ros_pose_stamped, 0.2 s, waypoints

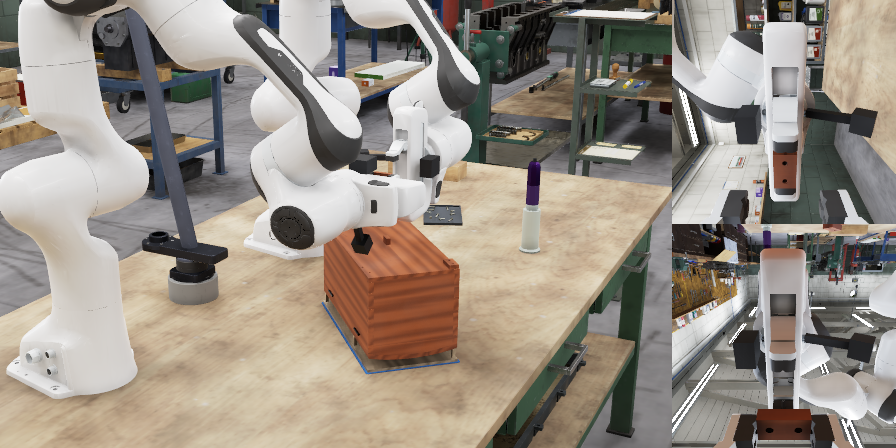R 450 -64 320, 0 100 0, -100 0 0, 31. L 451 -20 321, 0 -100 0, 0 0 -100, 43. Camera 1131 -1455 757, -46 83 -32, 88 48 -1
right_pose: {position: {x: 0.4499, y: -0.0644, z: 0.3198}, orientation: {x: -0.498, y: 0.500, z: 0.500, w: 0.502}}
right_gripper: {position: 0.0305}
left_pose: {position: {x: 0.4507, y: -0.0196, z: 0.3210}, orientation: {x: -0.002, y: -0.709, z: 0.706, w: 0.000}}
left_gripper: {position: 0.0429}

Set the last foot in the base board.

right_pose: {position: {x: 0.4498, y: -0.0645, z: 0.3196}, orientation: {x: -0.499, y: 0.500, z: 0.500, w: 0.501}}
right_gripper: {position: 0.0000}
left_pose: {position: {x: 0.4505, y: -0.0211, z: 0.3204}, orientation: {x: 0.001, y: -0.707, z: 0.707, w: 0.000}}
